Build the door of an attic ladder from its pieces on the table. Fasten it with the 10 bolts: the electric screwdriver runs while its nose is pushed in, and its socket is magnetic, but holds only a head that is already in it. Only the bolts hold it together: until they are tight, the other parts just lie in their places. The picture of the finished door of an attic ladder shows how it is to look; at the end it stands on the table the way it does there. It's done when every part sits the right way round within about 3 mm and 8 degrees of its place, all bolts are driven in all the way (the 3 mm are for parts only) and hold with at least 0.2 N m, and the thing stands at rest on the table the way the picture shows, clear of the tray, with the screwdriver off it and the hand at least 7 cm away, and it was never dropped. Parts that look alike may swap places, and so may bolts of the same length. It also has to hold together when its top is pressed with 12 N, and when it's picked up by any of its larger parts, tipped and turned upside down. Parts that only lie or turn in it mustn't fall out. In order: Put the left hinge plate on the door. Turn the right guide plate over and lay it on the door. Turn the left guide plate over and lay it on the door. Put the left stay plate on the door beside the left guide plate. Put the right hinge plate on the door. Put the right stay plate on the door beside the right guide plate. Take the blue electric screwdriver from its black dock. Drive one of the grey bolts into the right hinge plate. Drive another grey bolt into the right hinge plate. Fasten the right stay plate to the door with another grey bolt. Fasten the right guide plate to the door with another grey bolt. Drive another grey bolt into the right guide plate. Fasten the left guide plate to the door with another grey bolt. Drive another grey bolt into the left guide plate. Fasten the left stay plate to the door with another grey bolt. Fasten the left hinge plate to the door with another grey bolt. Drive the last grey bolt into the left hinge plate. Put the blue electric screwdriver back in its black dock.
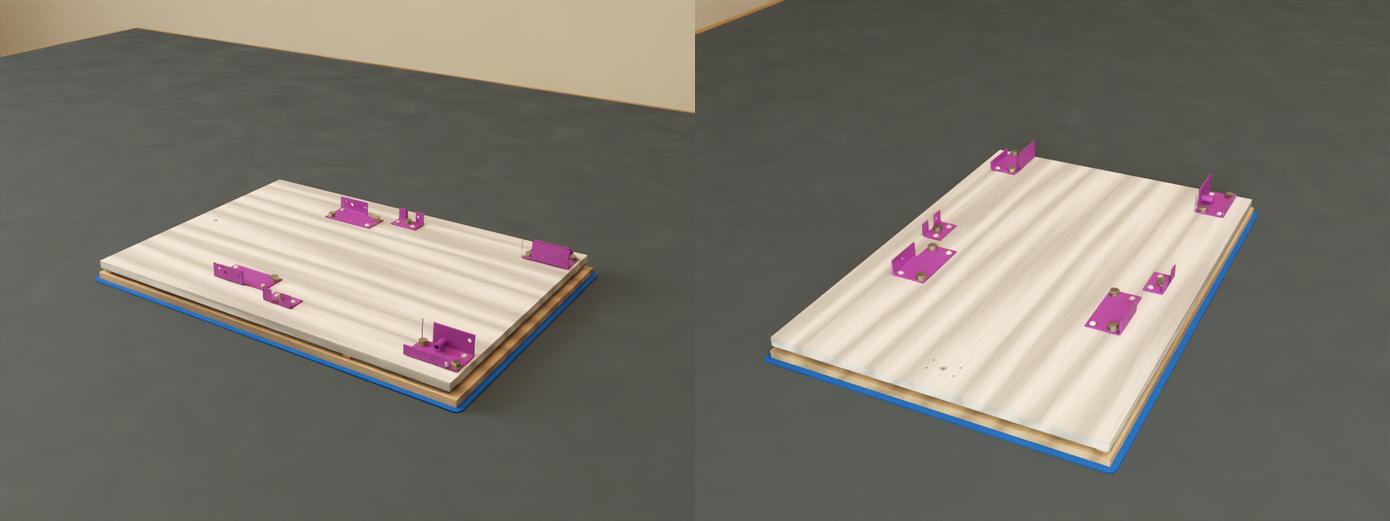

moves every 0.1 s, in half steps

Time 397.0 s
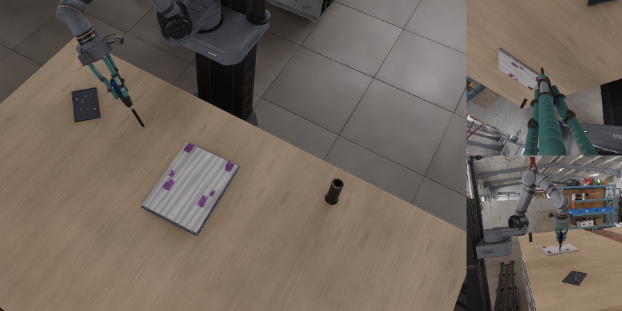C557 R414818515542583463440556557030e425723560

R581478442523496510500
R583482441520498510500
R583486443518498511500
R585490447515500514500
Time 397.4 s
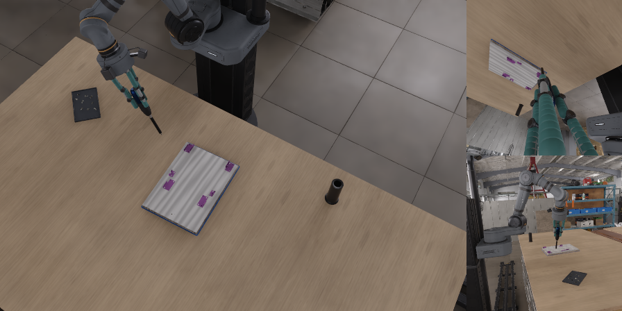C557 R432815502534591478434540563030e445719551

R587494445514500515500
R589496446514500515500
R589496446515500514500
R589498449514500515500
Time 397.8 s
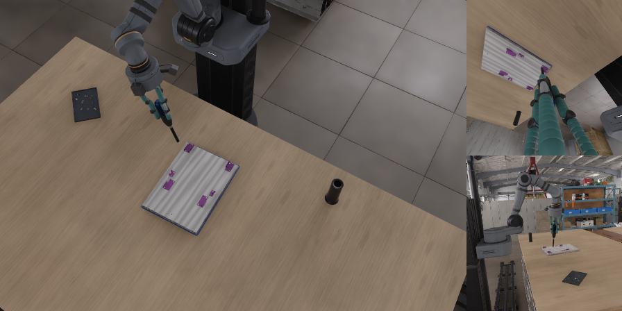C557 R452814490523597489430524567030e462718545

R589500451511500514500
R591504455508502514500
R593508458504502512500
R595510457503500510500
